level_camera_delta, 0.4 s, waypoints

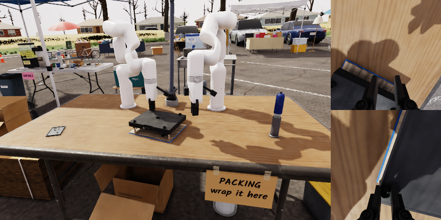R -101 426 1177, 0 100 1, -18 1 -98, 15. L 131 374 953, -1 100 1, 7 1 -100, 26. Camera 524, -2 36 93, 100 5 0

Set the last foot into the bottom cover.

R500502499500500500485 L500500500
